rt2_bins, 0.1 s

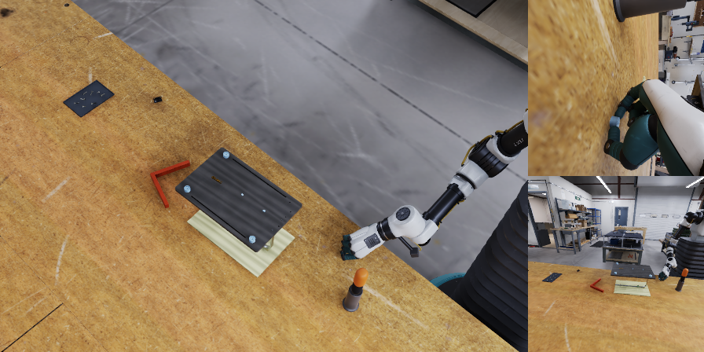R 356 -462 3, 1 -64 -76, 100 1 1, 5, tips 18 32 106, 18 60 108, 7 45 63, -10 42 56, -22 42 51. Base. Camera 1277 -48 1703, -45 -37 -81, -69 73 5

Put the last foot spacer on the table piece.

0 128 128 128 141 128 128 255 128 128 128 128 128 128 128 128 128 128 128 128 128 128 128 128 128 128
